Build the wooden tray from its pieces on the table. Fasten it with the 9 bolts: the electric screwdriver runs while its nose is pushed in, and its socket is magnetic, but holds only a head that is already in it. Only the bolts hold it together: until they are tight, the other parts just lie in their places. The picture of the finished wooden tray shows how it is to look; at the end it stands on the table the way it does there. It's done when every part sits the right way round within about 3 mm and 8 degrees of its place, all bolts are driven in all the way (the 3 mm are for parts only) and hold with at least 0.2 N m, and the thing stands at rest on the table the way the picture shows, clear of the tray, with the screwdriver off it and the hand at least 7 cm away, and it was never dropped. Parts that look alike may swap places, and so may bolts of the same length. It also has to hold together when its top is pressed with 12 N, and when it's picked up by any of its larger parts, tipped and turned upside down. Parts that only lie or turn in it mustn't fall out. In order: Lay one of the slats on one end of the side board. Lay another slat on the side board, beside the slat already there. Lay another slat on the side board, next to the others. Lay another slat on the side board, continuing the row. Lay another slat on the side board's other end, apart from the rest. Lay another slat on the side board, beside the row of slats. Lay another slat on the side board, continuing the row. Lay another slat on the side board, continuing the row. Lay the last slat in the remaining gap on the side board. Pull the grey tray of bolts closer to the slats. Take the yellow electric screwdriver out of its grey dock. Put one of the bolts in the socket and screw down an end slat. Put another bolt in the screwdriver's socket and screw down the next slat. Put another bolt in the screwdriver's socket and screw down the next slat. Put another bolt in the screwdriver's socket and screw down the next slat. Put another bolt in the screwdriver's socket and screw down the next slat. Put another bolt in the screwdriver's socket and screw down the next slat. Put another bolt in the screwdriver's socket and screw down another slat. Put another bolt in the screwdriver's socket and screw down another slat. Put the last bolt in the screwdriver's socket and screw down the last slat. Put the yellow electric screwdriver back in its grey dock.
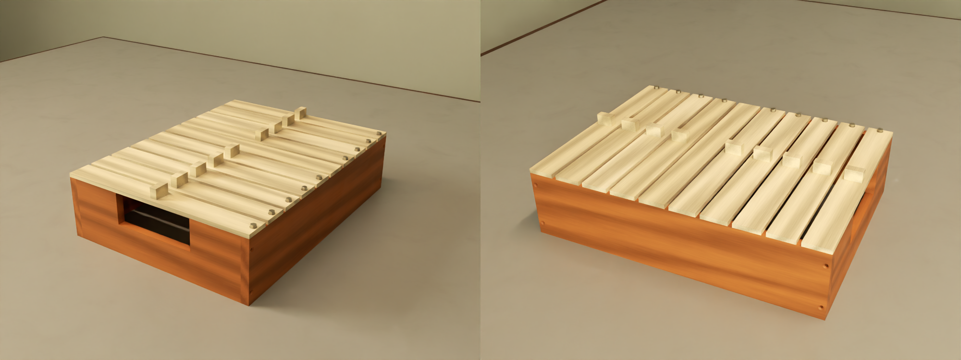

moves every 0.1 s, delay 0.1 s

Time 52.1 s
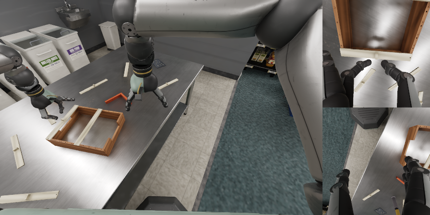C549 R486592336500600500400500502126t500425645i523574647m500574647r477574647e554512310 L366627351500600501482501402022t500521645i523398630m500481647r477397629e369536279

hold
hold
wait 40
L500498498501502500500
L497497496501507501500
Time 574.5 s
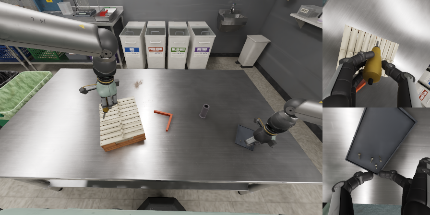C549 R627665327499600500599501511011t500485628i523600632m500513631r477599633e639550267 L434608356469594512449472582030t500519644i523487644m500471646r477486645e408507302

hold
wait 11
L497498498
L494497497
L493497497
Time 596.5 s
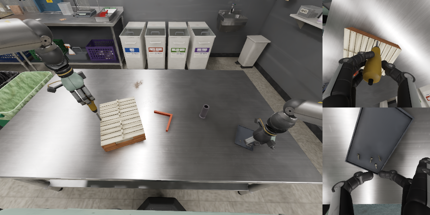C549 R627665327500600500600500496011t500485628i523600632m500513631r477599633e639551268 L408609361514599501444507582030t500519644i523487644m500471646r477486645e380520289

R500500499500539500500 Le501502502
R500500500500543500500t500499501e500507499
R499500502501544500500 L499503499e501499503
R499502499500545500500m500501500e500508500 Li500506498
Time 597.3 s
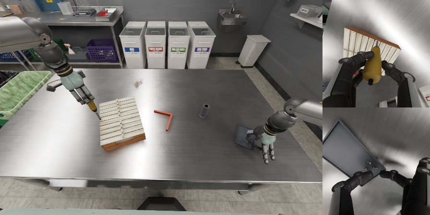C549 R627665328500600500526500403014t500484629i523600632m500515631r477599633e639554267 L408608362514599501443507582030t500519644i523487644m500471646r477486645e381520289

R500500500500546500500
R500500500500546500500 Lr500505498
R499500500500546500500e499501502
R499500500500545500500t500499500m500501500
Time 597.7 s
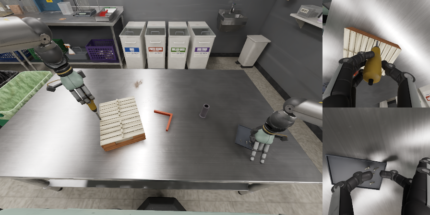C549 R627665329500600500458500409014t500483629i523600632m500515631r477599633e639556266 L408608362514599501444507582030t500519644i523487644m500471646r477486645e381520289

R499499501500546499500
R500500499500546499500
R499500500500546500500
R499500500500546500500
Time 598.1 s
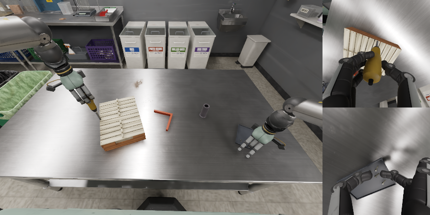C549 R627665329500600500410500456016t500482629i523600632m500516631r477599633e639557266 L408608362514599501444507582030t500519644i523487644m500471646r477486645e381520289

R499500501500545500500e498501503
R500501500500545500500
R499500500500546500500
R499500500500545500500
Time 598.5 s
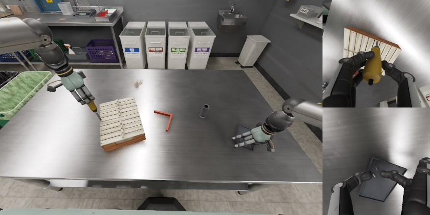C549 R627667329500600500403500523016t500482629i523600632m500516631r477599633e639559266 L408609362514599501444507582030t500519644i523487644m500471646r477486645e381520289

R499499500500545500500
R500500500500545500500
R500500500500545500500
R499500500500544500500e499501503
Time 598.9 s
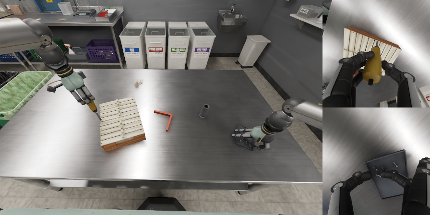C549 R627667330500600500439500579016t500482629i523600632m500516631r477599633e639561266 L408609362514599501444507582030t500519644i523487644m500471646r477486645e381520289

R499500500500544499500
R499500501500541499500
R499501500500533500500
R499502500500524500500 Lr500505499
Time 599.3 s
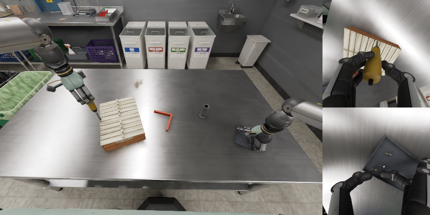C549 R627668330500600500496500600016t500482629i523600632m500516631r477599633e639562266 L408608362514599501444507582030t500519644i523487644m500471646r477486645e381520289

R499504500500514500500
R499504501501507500500
R499502503
R500501504
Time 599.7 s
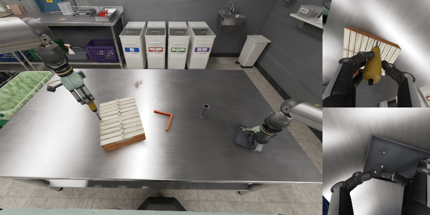C549 R627669331500600500516500599016t500482629i523600632m500516631r477599633e638563266 L408608362514599501444507582030t500519644i523487644m500471646r477486645e381520289

R500500505
R501499505
R501499507
R501500508
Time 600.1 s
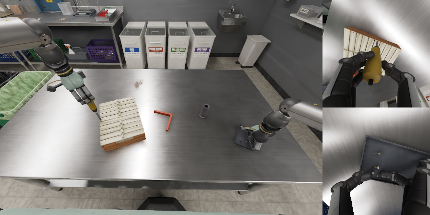C549 R628670333500600500516500599016t500482629i523600632m500516631r477599633e637563269 L408608362514599501444507582030t500519644i523487644m500471646r477486645e381520289

R501500508r500503498
R501500508r500503497
R500500508r500505495
R499499506r500503497
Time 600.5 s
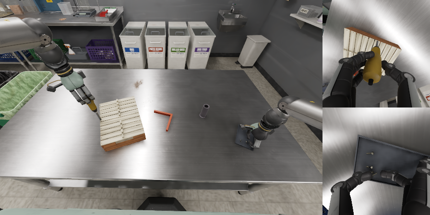C549 R628670337500600500515500599016t500483628i523600632m500516631r477601631e636564272 L408608362514599501444507582030t500519644i523487644m500471646r477486645e381520289

Ri500505495r500501499
R500500500i500506495
Lr500506498
Ri500502498
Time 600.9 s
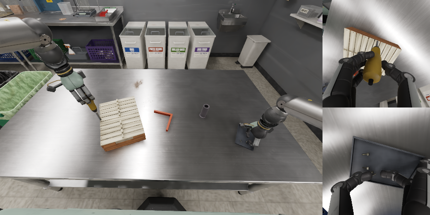C549 R628670338500600500515500599016t500483628i523602629m500516631r477603629e635564273 L408608362514599501444507582030t500519644i523487644m500471646r477486645e381520289

hold
R499499500t500499501
R500499504i500499501
R501499507
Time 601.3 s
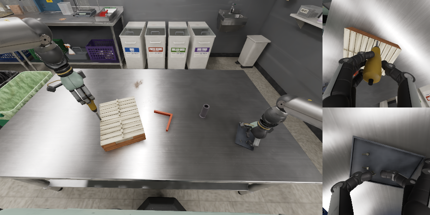C549 R628670338500600500515500599016t500482629i523603628m500516631r477603629e635564273 L408608362514599501444507582030t500519644i523487644m500471646r477486645e381520289

R501500508
R501500508
R501499507
R500498506
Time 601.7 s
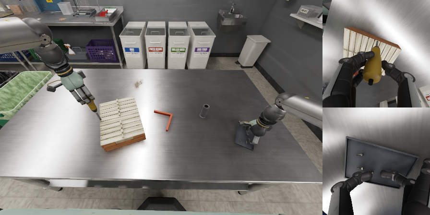C549 R629670342500600500515500599016t500482629i523603629m500516631r477603629e633565276 L408608362514599501444507582030t500519644i523487644m500471646r477486645e381520289

R500495504
R501493502t500500501
R500494500t500501500
R500495499500498500500
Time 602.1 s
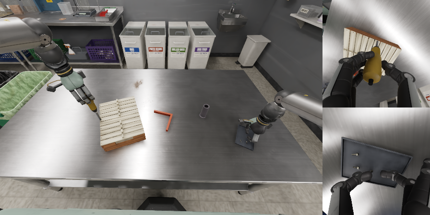C549 R629668344500600500515500599016t500482629i523603629m500516631r477603629e633564277 L408608361514599501444507582030t500519644i523487644m500471646r477486645e381520289

R503496498500494500500
R507497498500487500500
R513498497500476500500e499494503
R518498497500466500500m500499500
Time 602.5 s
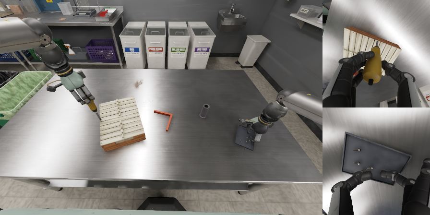C549 R632667343500600500501500600016t500483629i523603629m500516631r477603629e633563277 L408609361514599501444507582030t500519644i523487644m500471646r477486645e381520289

R523498496500458500500
R525498495500454500500
R526497497500453500500 L499503498
R526498497500452499500
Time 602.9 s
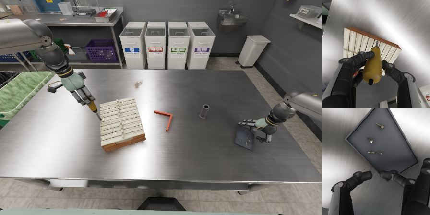C549 R642667342499600500441500581015t500483629i523603629m500515631r477603629e633561277 L408609361514599501444507582030t500519644i523487644m500471646r477486645e380520289

R526498496501452499500t500501500
R527497495500452500500t500500499m500499499e497493506
R526495495500452500500t500502498i500498501m500496498r500498502 Le501502502
R524493496500452499500t500504498i500494505m500493497r500495505
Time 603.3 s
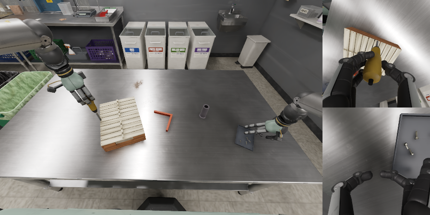C549 R654666341500600500403500523014t500483629i523602629m500515630r477603629e633557279 L408608361514599501444507582030t500519644i523487644m500471646r477486645e380520289

R523493495501452499500t500505498i500494505m500492496r500494505
R519494494500452500500t500500501i500499501m500502501r500499501e498502503
R512491494500452500500i500504496r500504497
R500491494500453500500m500505503e503497495 Lr500504498
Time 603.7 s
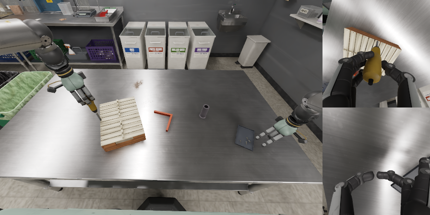C549 R663663339500600500412500452006t500486628i523598633m500510628r477599633e633556279 L408609361514599501443507582030t500519644i523487644m500471646r477486645e380520289

R488490496500453500500i500504497 Lr500505498
R479493498500453499500e505494492
R474494500500452499500r500502498 Le501501503
R472495500500452500500e502495496
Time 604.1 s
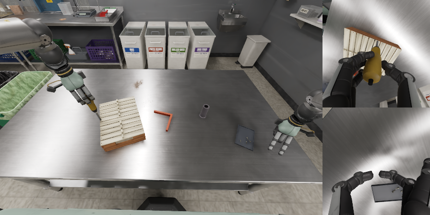C549 R658660337500600500464500407011t500485629i523603629m500513630r477601631e635551275 L408608361514599501444507582030t500519644i523487644m500471646r477486645e380519289

R471495500500452501500
R471498498500452500500e502501496
R472495500500453500500
R472497499500452500500
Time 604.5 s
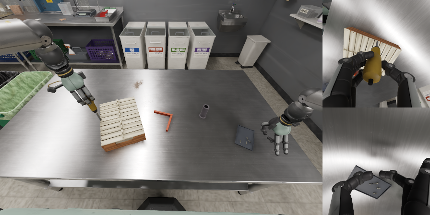C549 R646661338500600500535500406011t500484629i523603629m500513630r477601631e636553273 L408611361514599501443507582030t500519644i523487644m500471646r477486645e380521290

R473497501500452500500
R475497501500454500500e499500503 Lr500505499
R475499501500457501500 Li500507498
R478503500500463501500
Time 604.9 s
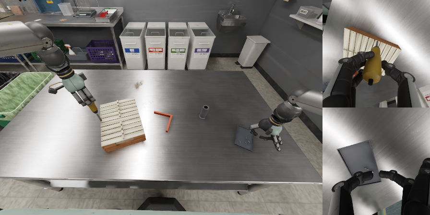C549 R635660338500600500587500451011t500484629i523603629m500513630r477601631e636551273 L408610361514599501443507582030t500519643i523487644m500471646r477486645e380521289

R484507501500473500500 Lr500506498
R491512499500484500500
R496512500500493500500
R499509500
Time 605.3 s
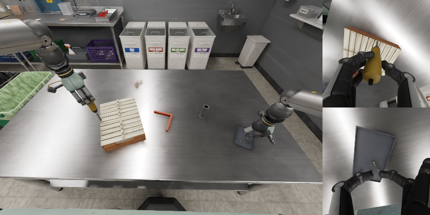C549 R629663338500600500599500484011t500484629i523603629m500513630r477601631e635552276 L408610361514599501444507582030t500519643i523487644m500471646r477486645e380521289

hold
R499500499
hold
hold
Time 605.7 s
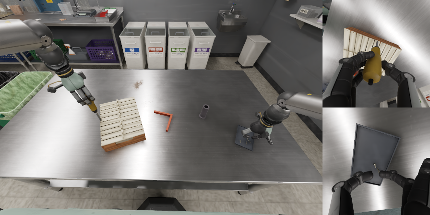C549 R629665338500600500599500485011t500484629i523603629m500513630r477601631e634552276 L408610361514599501444507582030t500519643i523487644m500471646r477486645e380521289

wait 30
R499501500500497500500 L499501498
R499504500500493500500 L499499498
R500508500500488500500 L504499491505500503500
R500511500500485500500 L510500482510500507500
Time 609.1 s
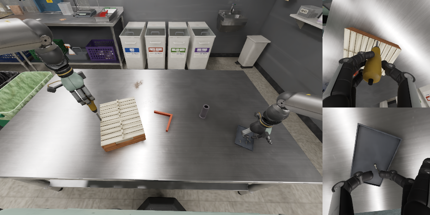C549 R629667339500600500600500492011t500484629i523603629m500513630r477601631e634553277 L408609361513599502444506582030t500519644i523487644m500471646r477486645e379520287

R500509500501487500500 L514501475514500509500
R500507499501491500500 L516504474515500510500
R500505499 L517505474516500510500
R499504499t500501500m500499500r500502498 L518506474515500510500
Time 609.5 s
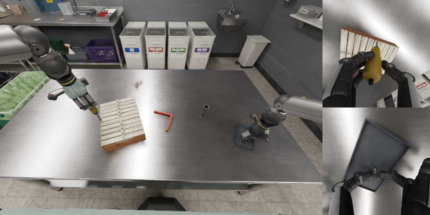C549 R629671339500600500600500509011t500484629i523603629m500513630r477601631e633554279 L414610352500598522444482581030t500519644i523487644m500471646r477486645e371522278

Rt500505500m500496500 L514502479512500508500
Rm500495500 L508495486509501505500
R500499499t500505500m500495500 L505492492505500501500
Rt500504500m500495500 L504495496502499497500
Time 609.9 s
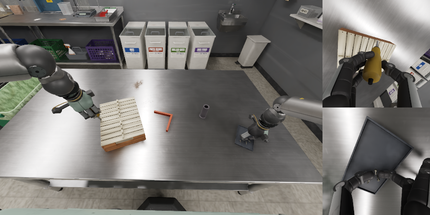C549 R629672339500600500600500509004t500488629i523603629m500510630r477600631e633555278 L419610345490592538447463577030t500519644i523487644m500471646r477486645e370522275

Rt500504500m500495500 L507496499501497491500
Rt500504500 L511496499501496486500e488517487
R500496499t500499500m500499500e497498504 L514495499502495483500
Rt500501498i500499501m500496497r500501499 L516495498502495480500e484524482
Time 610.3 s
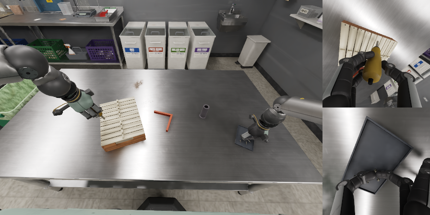C549 R629671339500600500600500509000t500491629i523603629m500506631r477600631e633554278 L423608345502592539439471573030t500519644i523487644m500471646r477486645e365527270

R499501499t500502497i500496503m500495496r500499501 L519495499501494478500
R499502498t500504497i500494505m500493496r500496503 L518498498500494478500
R499495500i500494505r500495504 L519494500500494478500
R500493499t500505498i500494505m500492496r500495504 L520495498498495477500
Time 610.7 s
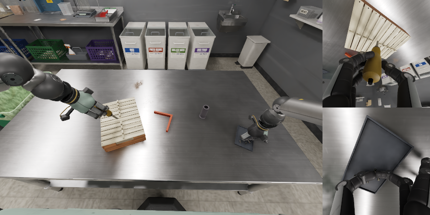C549 R629672339500600500600500509000t500491628i523598633m500505630r477597634e633555278 L432608345527587542426491567030t500519643i523487644m500471646r477486645e360538262

R500492499i500494505r500493505 L520494498497495477500
R498492499500501500500t500506497i500493505m500491495 L520494499496495476500
R492490501499508501500i500496503r500495503 L519495500496496477500
R485487503499517502500i500497502r500495503 L519496499495497477500
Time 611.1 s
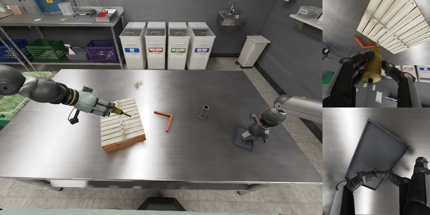C549 R628669339500600500600500507000t500491629i523591639m500505631r477590639e634554278 L441606345552575540423521560030t500519643i523487644m500471646r477486645e357544256

R474485504498527503500i500498501r500494503 L519496499494497477500
R465485505497536504500r500494503e495498509 L519496498494498478500
R460486506496540504500i500498501r500495503 L518496497493499479500e500508501
R458486506495542504500i500496502r500495503 L518497498492499479500
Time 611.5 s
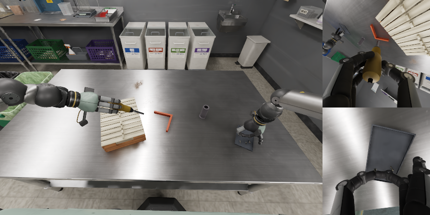C549 R616662341494600498593505463000t500491629i523588640m500505631r477584642e632551280 L450603345572559537432549554030t500519643i523487644m500471646r477486645e357547255

R457486506495543504500i500496502r500495502 L517497500494499482500
R459489505494544504500i500496502r500498501 L517502500495500486500
R459487506493544503500i500496502r500499500 L516502501497500491500
R458486506492544503500i500496502r500499500 L514504501498500495500
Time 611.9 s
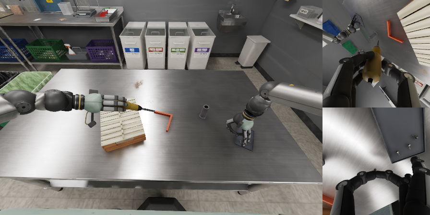C549 R598657344487599496552504415000t500491629i523584642m500505631r477579645e629553285 L458603345584543532446569548030t500519643i523487644m500471646r477486645e358549259

R456487507491544503500i500496502 L510504501
R458488507490544503500i500497501 L505502500500500499500
R457488507489545503500i500497501 L502501499
R456487506488545503500 L501499499
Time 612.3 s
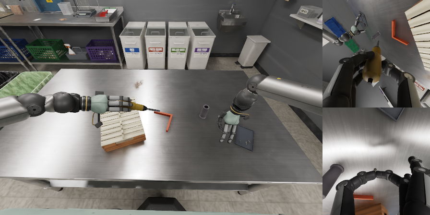C549 R579652347480598493489491401000t500491629i523579644m500505631r477578645e624556291 L462605346585541532448571547030t500519643i523487644m500471646r477486645e359549262

R456487505487545502500
R457488506486544502500m500491494e483505517
R457488506485545502500e481500518 Le501501502
R457488507485544501500e480499517
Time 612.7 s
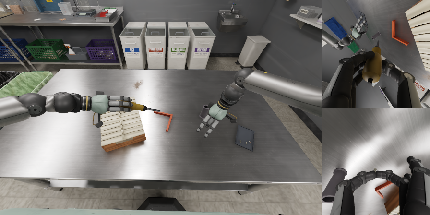C549 R560645350471595491431473432000t500491629i523578645m500505631r477578645e617556297 L462604346585541532448571547030t500519643i523487644m500471646r477486645e359548262

R457487508484543501500
R458490506483543501500e478506517
R458487506483542500500e478500516
R458487505482541500500
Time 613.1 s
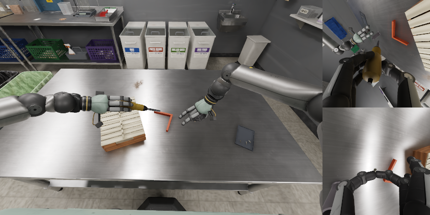C549 R541642353464593489407463495000t500491629i523578645m500505631r477578645e608559304 L462606346585541532448571547030t500519643i523487644m500471646r477486645e359549262

R458487505481540500500e477505514
R459487505481539500500e476500514 Le501500502
R459486506480539500500t500505497
R461486506480538500500
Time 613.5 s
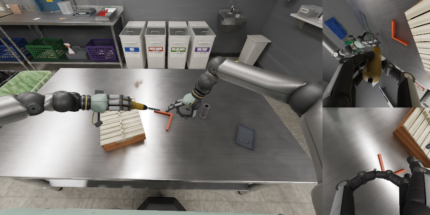C549 R523636356457589486423472557000t500491629i523578645m500505631r477578645e599559310 L462605346585541532448571547030t500519643i523487644m500471646r477486645e359549262

R463490505480536499500e475501512
R467488506482532499500 Le501500502
R474490503486524500500
R484494500491515500500
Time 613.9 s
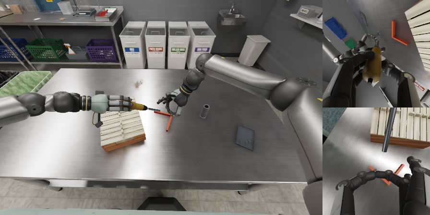C549 R507631359451586485461494592000t500491629i523578645m500505631r477578645e590560314 L462605346585541532448571547030t500519643i523487644m500471646r477486645e359549261

R494498499496508500500
R499498499
hold
hold
